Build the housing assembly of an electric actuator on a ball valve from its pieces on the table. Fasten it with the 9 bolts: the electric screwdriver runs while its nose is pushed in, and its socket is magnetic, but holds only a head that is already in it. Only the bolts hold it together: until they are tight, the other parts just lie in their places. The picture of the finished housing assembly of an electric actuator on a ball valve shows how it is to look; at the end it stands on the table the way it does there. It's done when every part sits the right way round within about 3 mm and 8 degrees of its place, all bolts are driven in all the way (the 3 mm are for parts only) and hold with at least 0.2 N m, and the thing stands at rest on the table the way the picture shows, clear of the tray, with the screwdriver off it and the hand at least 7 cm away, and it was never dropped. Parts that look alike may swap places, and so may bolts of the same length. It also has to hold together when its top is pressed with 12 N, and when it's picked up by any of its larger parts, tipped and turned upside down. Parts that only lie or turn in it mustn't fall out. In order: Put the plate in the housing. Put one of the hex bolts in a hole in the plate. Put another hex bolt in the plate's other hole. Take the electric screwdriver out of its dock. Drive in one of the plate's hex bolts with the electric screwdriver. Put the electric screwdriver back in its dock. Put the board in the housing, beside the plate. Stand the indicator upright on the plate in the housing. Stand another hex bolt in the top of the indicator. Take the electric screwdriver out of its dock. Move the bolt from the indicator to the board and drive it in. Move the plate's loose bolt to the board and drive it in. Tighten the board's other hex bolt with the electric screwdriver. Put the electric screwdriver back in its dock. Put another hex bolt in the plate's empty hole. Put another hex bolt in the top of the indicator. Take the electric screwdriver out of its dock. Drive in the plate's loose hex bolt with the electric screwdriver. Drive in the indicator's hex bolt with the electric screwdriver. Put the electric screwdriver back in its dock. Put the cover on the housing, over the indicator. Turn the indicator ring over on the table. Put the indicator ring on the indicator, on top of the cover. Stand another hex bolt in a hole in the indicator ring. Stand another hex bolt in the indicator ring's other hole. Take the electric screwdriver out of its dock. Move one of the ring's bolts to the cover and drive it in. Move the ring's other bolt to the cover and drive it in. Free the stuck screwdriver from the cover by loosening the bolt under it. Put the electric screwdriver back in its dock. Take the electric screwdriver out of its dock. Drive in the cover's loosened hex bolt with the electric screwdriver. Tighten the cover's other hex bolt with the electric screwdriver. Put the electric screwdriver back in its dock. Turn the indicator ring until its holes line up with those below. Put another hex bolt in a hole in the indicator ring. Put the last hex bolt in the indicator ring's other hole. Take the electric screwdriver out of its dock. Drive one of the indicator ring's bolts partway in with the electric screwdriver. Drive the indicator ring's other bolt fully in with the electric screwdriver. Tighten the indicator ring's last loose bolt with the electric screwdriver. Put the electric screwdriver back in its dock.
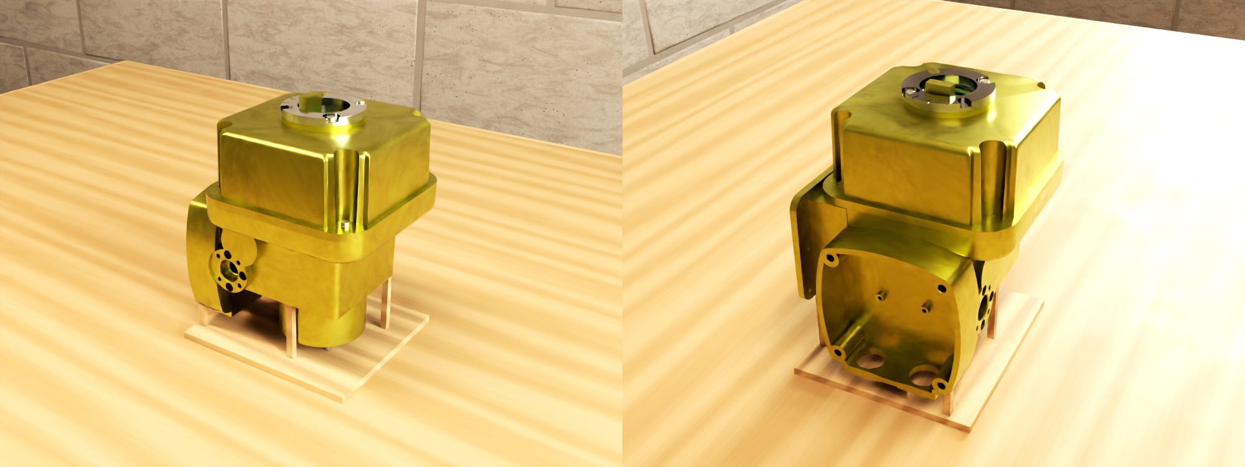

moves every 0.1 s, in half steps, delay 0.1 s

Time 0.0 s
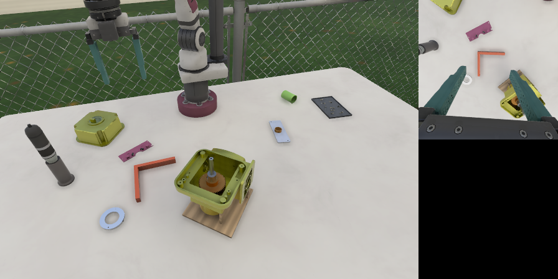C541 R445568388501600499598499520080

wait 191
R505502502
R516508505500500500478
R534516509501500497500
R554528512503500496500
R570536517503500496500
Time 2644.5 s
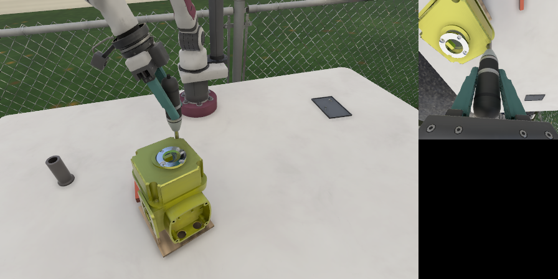C541 R480574359536593497507500600035

hold
hold
hold
hold
hold
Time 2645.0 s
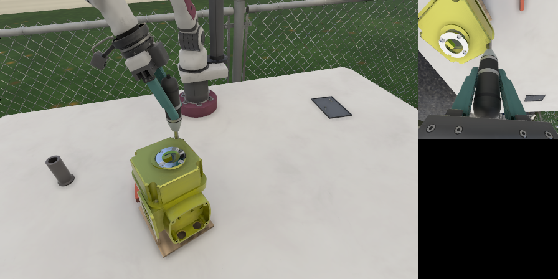C541 R480574359536593498507500600035

hold
hold
hold
hold
hold
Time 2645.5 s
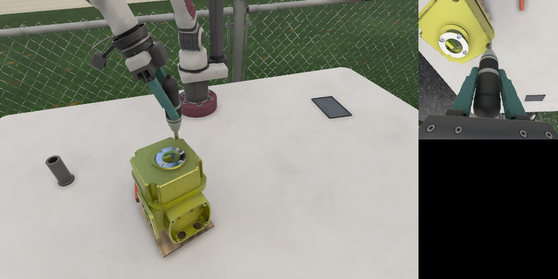C541 R480574359537593498507500600035

hold
hold
hold
hold
hold
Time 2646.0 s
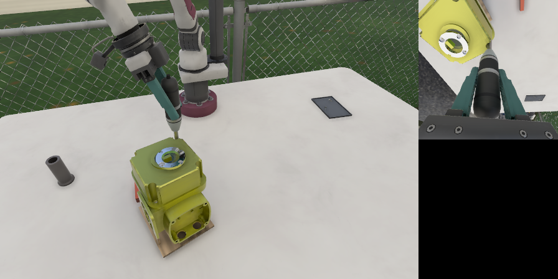C541 R480574359536593498507500600035

hold
hold
hold
hold
hold
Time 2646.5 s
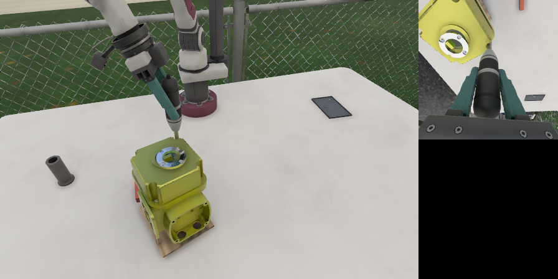C541 R480574359536593498507500600035

hold
hold
hold
hold
hold
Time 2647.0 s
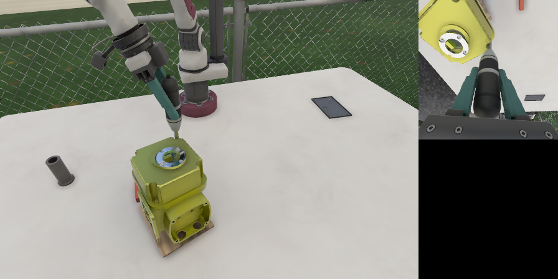C541 R480574359536593498507500600035

hold
hold
hold
hold
hold
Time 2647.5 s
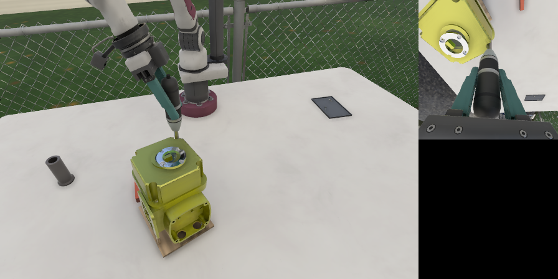C541 R480574359536593497507500600035

hold
hold
R495500496493500504500
hold
R495500496495500503500
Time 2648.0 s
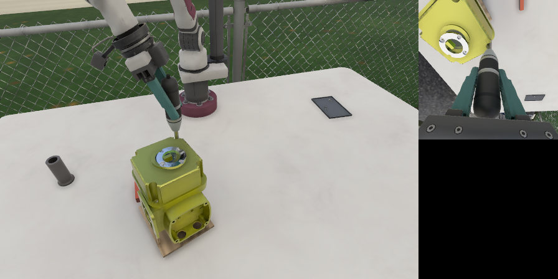C541 R480574359537593498507499600035

R495500496
R495500496495500503500
R496500497496500500500
R495500496496500500500
R496500497
